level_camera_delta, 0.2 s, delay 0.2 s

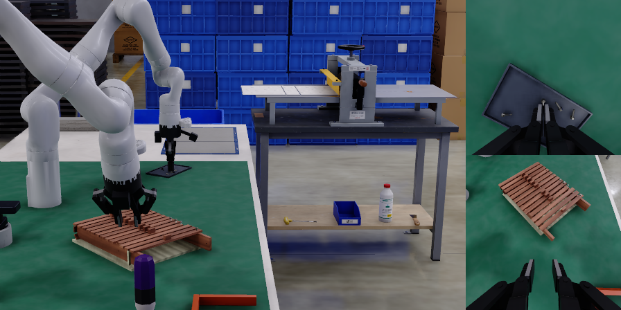R -223 497 1439, -1 86 50, 100 0 2, 28. L -216 640 2413, 0 100 0, 5 0 -100, 2. Camera 669, 0 24 97, 100 0 0

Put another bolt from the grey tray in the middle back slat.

R500500500 L498490501500500500498
